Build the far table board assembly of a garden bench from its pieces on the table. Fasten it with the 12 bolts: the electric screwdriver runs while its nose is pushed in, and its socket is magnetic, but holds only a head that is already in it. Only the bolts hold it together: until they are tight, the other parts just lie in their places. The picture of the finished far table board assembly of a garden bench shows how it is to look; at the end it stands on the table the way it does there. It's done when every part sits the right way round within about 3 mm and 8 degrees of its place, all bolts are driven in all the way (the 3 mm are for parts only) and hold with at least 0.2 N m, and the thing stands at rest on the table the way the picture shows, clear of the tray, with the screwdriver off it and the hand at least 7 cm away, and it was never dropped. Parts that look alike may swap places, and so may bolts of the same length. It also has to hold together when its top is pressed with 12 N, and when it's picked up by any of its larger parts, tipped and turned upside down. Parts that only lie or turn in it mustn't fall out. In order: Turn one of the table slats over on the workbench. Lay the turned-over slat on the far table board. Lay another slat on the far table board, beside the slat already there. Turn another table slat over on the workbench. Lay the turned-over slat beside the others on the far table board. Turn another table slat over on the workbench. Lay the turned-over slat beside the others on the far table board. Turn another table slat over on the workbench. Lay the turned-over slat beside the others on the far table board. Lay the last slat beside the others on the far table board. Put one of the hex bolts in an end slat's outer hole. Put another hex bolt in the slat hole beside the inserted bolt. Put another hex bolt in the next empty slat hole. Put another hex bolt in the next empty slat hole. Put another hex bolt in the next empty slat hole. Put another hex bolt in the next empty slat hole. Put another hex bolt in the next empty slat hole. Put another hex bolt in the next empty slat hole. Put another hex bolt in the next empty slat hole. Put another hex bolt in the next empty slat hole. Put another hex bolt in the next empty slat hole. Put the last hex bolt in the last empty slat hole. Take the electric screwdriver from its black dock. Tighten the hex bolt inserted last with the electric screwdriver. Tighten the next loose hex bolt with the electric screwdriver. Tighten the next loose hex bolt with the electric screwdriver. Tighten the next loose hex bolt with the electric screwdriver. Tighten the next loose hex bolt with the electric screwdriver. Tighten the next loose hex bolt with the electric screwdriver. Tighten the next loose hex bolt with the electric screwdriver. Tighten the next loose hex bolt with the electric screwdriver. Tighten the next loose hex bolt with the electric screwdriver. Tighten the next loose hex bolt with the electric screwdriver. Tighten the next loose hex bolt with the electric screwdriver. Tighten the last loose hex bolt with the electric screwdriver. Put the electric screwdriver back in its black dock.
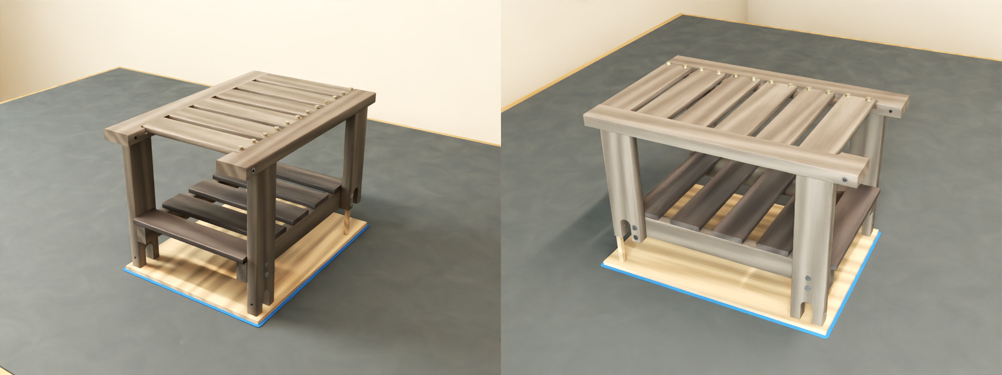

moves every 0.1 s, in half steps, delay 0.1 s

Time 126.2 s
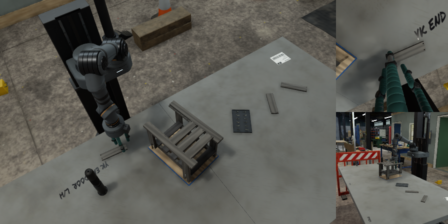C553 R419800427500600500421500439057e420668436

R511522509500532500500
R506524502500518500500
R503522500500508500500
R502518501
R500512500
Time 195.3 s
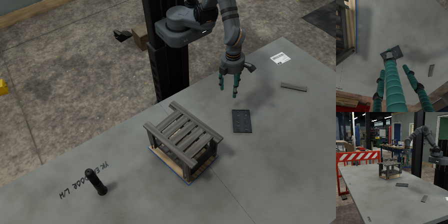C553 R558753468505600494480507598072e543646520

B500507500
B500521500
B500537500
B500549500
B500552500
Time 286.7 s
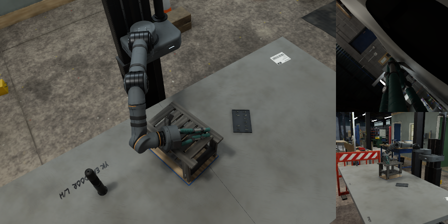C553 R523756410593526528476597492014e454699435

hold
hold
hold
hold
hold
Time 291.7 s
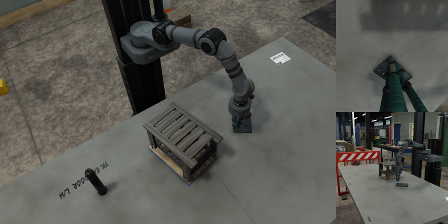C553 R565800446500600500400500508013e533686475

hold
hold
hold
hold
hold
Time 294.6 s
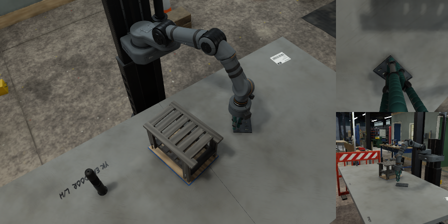C553 R565800446500600500400500508013e534687476

R532518527
R529522525
R519520515
R506518505
R501514498
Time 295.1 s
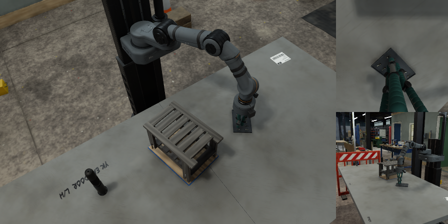C553 R572805452500600500400500508013e538692479

R500512500
R503508500
R504504498
R507502498
hold
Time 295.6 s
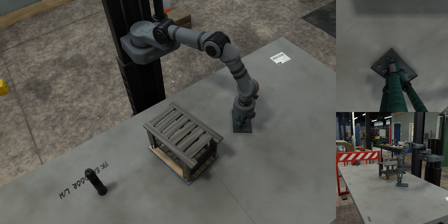C553 R572808451500600500400500508013e539694479

R503504500
hold
hold
hold
R503502500500500500493
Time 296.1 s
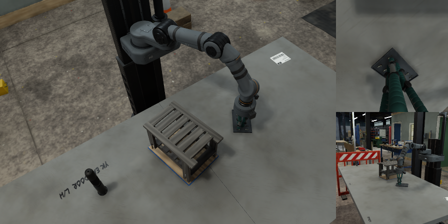C553 R573808451500600500400500508013e539694479

R503502500500500500493
R503502500500500500497
R500502500
hold
hold
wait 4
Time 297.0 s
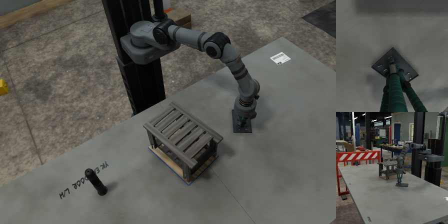C553 R573808451500600500400500508009e539694479

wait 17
R498496499501500498500
R495480496501498496500
R487458490502496491500
R475436483505496484500
R466422476508494476500
R458416470509492472500
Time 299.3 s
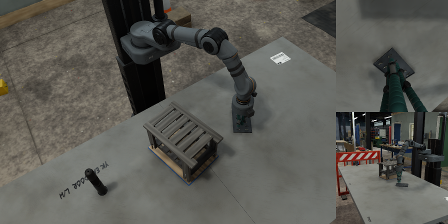C553 R569797449509600502401509505009e530680474

R455416470509490469500
R453416469508490466500
R452418468508490466500
R448420465510490465500
R447422464509490462500
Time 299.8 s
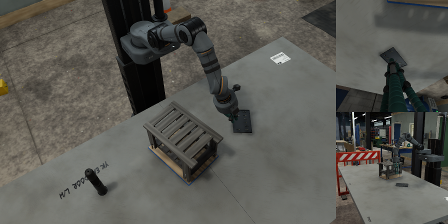C553 R557775440537592510407538498009e504663466

R443426459509490459500
R440432456507488455500
R435440453508488451500
R431448449508488448500
R423458446506490444500
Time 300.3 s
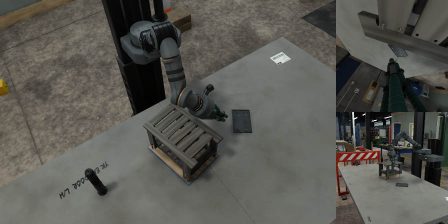C553 R541757429568570520430571494009e476664452

R420468446504492442500
R420474446504492442500
R429482451504494450500
R452500468503496464500
R477514484500498480500
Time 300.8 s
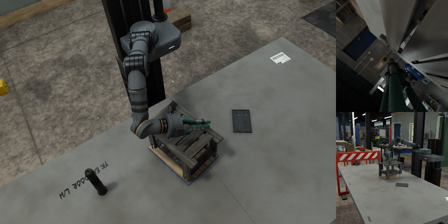C553 R520750415591531527470595492009e452688437

R495516496
R500512500500502497500
R500508500
hold
R500502500
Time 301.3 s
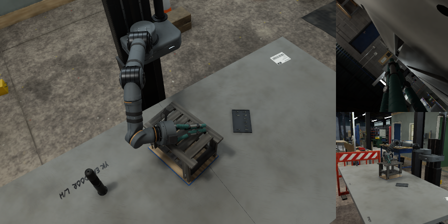C553 R519753414593525527476597492009e451693436

hold
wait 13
R499502502
R499504502
R499506502
R499506502
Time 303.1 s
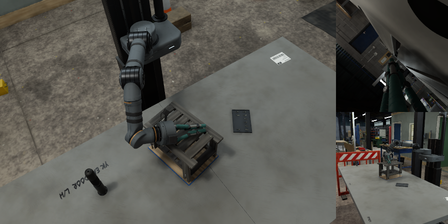C553 R519754415593526527476597492009e451693436

R500506500
R500506500
R500506500
R500506500
hold
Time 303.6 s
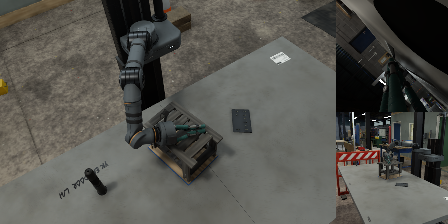C553 R519756415593526527476597492009e451695436

hold
hold
hold
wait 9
R500500500500500500504
hold
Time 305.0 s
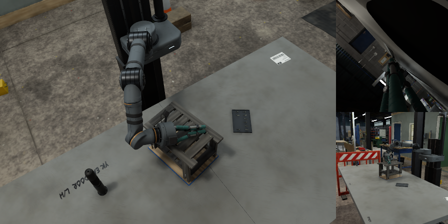C553 R519756415593526527476597492010e451695436

hold
hold
hold
hold
hold
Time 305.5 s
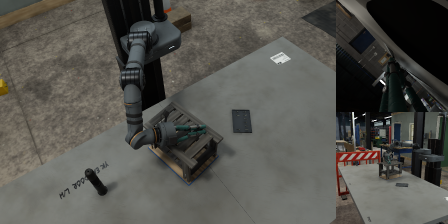C553 R519756415593526527476597492013e451695436

hold
hold
hold
hold
hold
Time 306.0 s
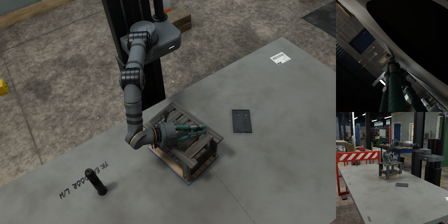C553 R519756415593526527476597492013e451695436

hold
hold
hold
hold
hold
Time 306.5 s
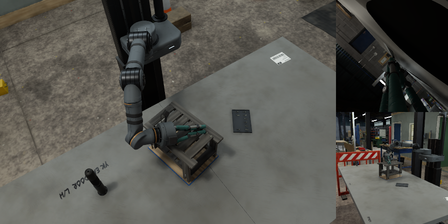C553 R519756415593526527476597492013e451695436

R497496500
R496492499
R496478499
R502464501502500501500
R529472515503502522500
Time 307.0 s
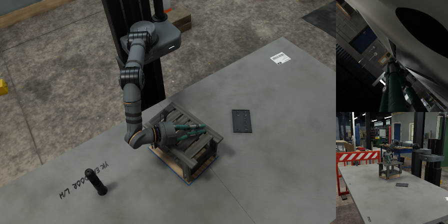C553 R518752414593526527475597492013e451691437

R560494534503506548500
R583510546501508564500
R585518550501510571500
R577534547500514568500
R571552542497516563500
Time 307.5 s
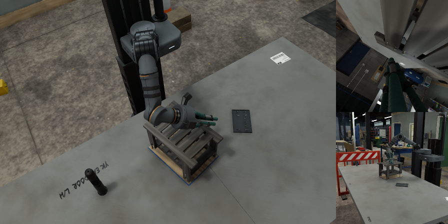C553 R536753425572566522433574498013e477663453

R563566536496516558500
R560574531495516552500
R555582527493516545500
R550586526491514541500
R546590525492514539500
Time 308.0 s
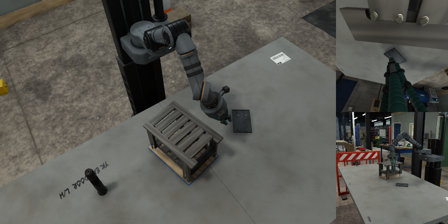C553 R551772434536593511407535508013e506665464

R543592523491514538500
R538592522490512535500
R537588521490512533500
R526572515492510524500
R515552509493506515500
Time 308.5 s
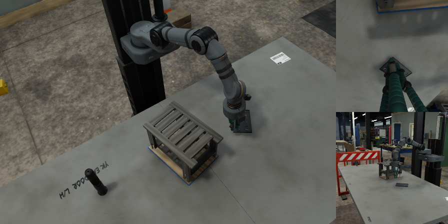C553 R563795440505600502402505517013e529685471

R504528501497504508500
R502510501
hold
hold
hold
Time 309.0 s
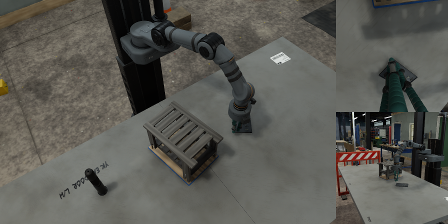C553 R564800441500600500402500519013e531689472

hold
hold
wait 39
R509504507494500501500
R522510517488500503500
R530516526485500503500
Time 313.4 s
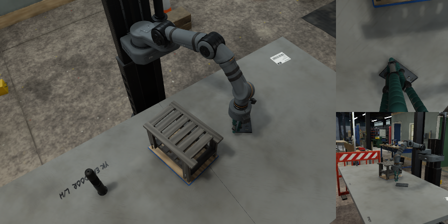C553 R566801442499600496402500520013e534689475

R532518524485500503500
R521518516489500501500
R509516507
R502514501
R500512500
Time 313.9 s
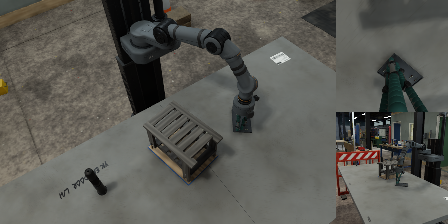C553 R570806446498599489402500520013e539691480

R500508500
R500504500
hold
R500502500500500500494
hold
hold
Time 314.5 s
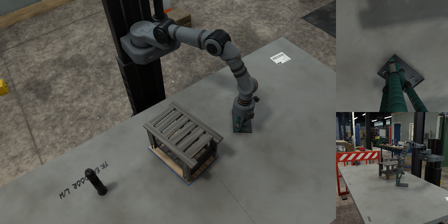C553 R570807446498599489402500520011e539692480

hold
R500500500500500500497
hold
hold
hold
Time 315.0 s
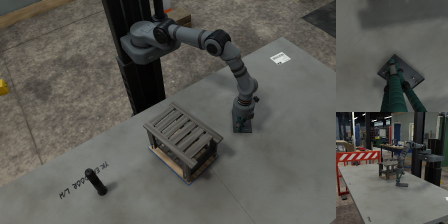C553 R570807446498599489402500520005e539692480

hold
R500498503
R501498506
R501498511
R502500514
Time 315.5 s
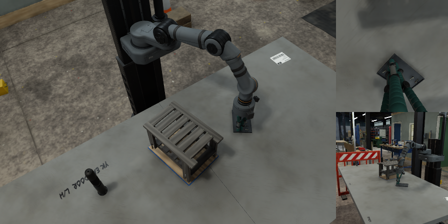C553 R570807447498599489402500520005e540691481

R502500514
R500502510
hold
R499500502500500500507
hold
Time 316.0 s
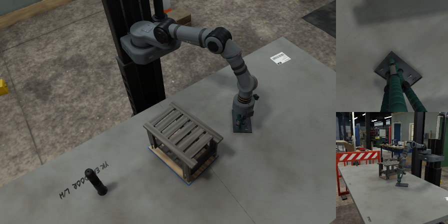C553 R571807449498599489402500520005e540690482

hold
hold
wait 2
R501498498
R492486494503500500500
R481472485510500497500
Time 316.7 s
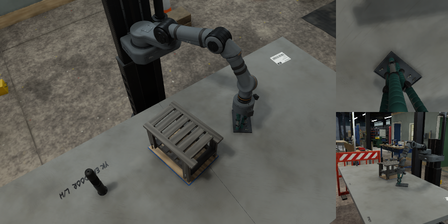C553 R571807449498599489402500520013e540689482

R469470478515502497500
R467474474517500498500
R476484482513500500500
R491494493506500499500
hold
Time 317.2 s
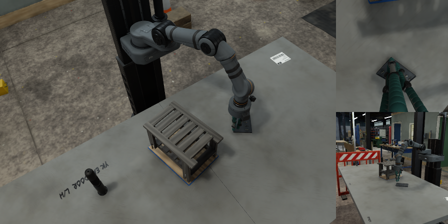C553 R564800444500600500402500520013e532686474

hold
hold
hold
hold
hold
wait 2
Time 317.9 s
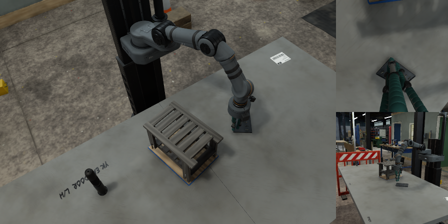C553 R564800444500600500402500520013e532686474

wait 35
R502500501500500500504
R511504506
R523510513
R534514518500498500500
R538518519
R529518515
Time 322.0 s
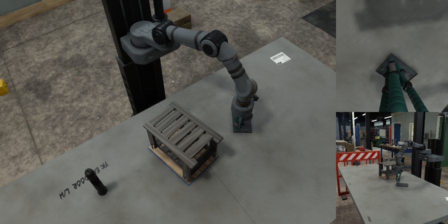C553 R570803448500600500402500519017e536691477

R517518508
R506516502
R502512501
R500510500
R500508500
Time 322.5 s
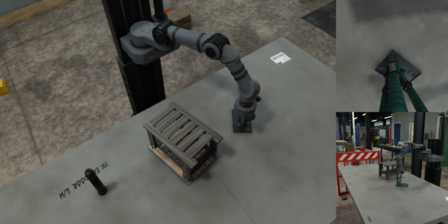C553 R572807449500600500402500519017e538695477

hold
R498502499
R500502500500500500491
hold
hold
hold
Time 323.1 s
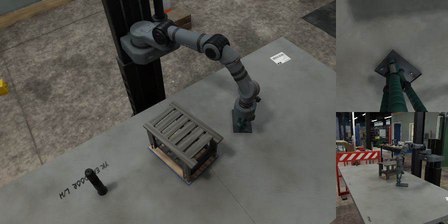C553 R572808449500600500402500519009e538695477

hold
hold
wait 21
R497492498501498498500
R492476497501498496500
R485454491503496490500
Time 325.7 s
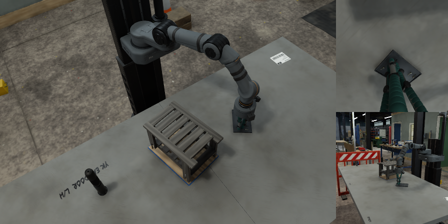C553 R572805449502600500402502518009e537692477

R470434487506494482500
R459422478507490475500
R452416473508488471500
R450416474509488469500
R450418474510488467500
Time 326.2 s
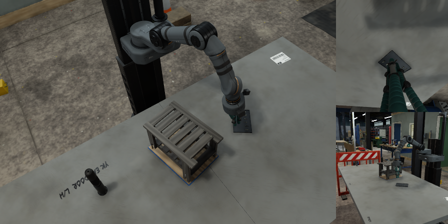C553 R561785443524597506403523511009e518670469

R448420472510488465500
R445420470508486463500
R442424470508486461500
R439428468506486456500
R434434464505486454500
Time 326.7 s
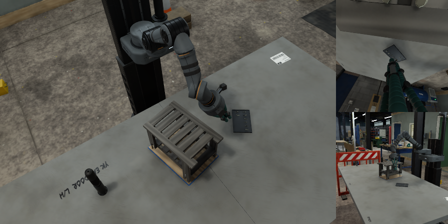C553 R546765435554583515416554502009e490660460

R428440462505486451500
R424448461503486447500
R418460459501486443500
R415470457501488440500
R415474457501490440500
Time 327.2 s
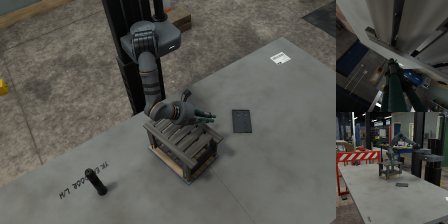C553 R526752425584549525451587494009e461671445

R427486464501494450500
R453504476500496467500
R480516490499498484500
R497516498499500494500
R500510500
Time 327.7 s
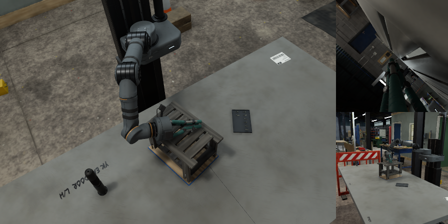C553 R515753419592526528475597492009e448689437

R498506499
hold
hold
R500502500
hold
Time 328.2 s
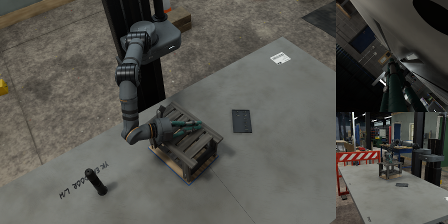C553 R514754419593526527475597492009e447690437

hold
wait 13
R500502500
R500504500
R500506500
R500506500
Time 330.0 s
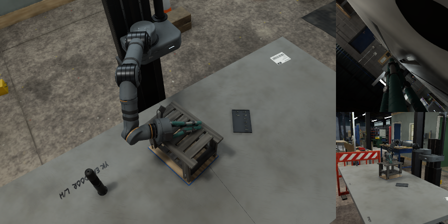C553 R514754419593526527475597492009e447690437

R500506500
R500504500
R500504500
hold
R500502500
